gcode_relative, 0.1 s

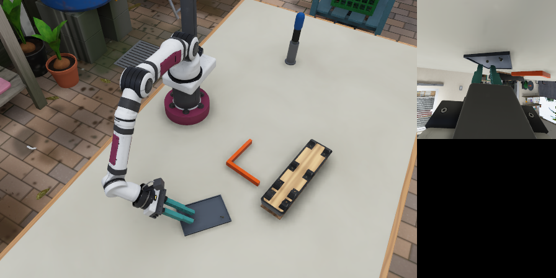R 250 -395 789, 75 33 -58, -40 92 0, 17. Camera 539 -804 1764, -31 55 -78, 87 49 1

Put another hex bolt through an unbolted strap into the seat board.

G91 G1 X-0.6 Y0.8 Z-1.9 A0.0 B0.0 C0.0 S14.2
